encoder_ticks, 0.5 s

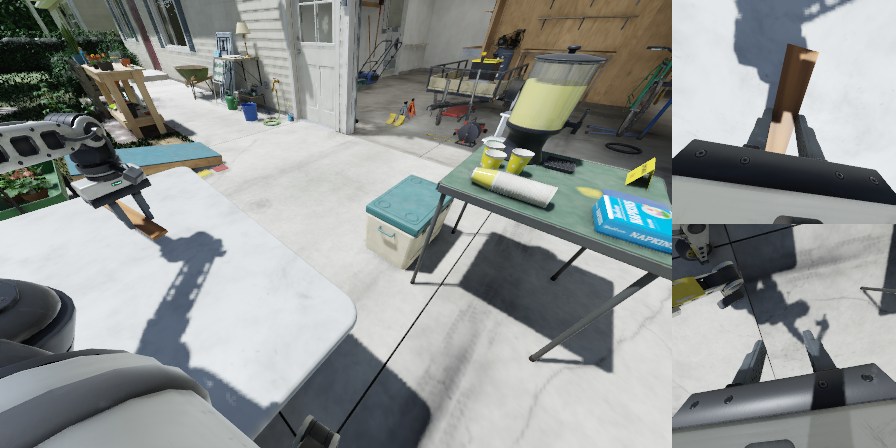R joints 85 78 -79 125 -87 96 -28, 340 -311 127, 0 0 -100, 97 -24 0, 52. L joints 57 99 -67 71 -82 82 -120, 272 668 87, 0 0 -100, -100 5 0, 32. Torso joints 315. Base. Head 28 40. Camera 115 40 437, 68 36 -64, 47 -88 0
3020,2932,1149,3474,1061,3138,1725,52,2696,3178,1284,2860,1114,2986,679,32,315,0,0,2048,2367,2504

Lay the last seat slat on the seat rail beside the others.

3032,2934,1137,3475,1063,3136,1724,52,2718,3182,1323,2860,1092,3045,680,22,314,0,0,2048,2365,2504
